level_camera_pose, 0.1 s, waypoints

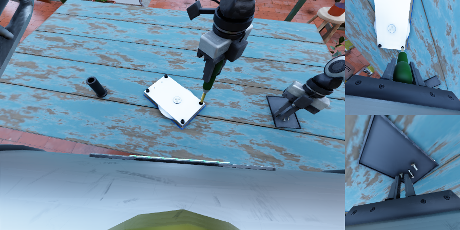R 430 456 224, -22 95 -22, 71 0 -70, 12. L 114 277 266, 1 100 0, 78 -1 62, 34. Base. Head 4 64. Camera 1234, 0 90 44, 100 0 0
R607614306478595478571500430012 L528569317501600500578499562034 B500500500 E500500

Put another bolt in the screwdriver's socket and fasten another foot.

R607614306478595478571501429012 L529570317502600500578499562000
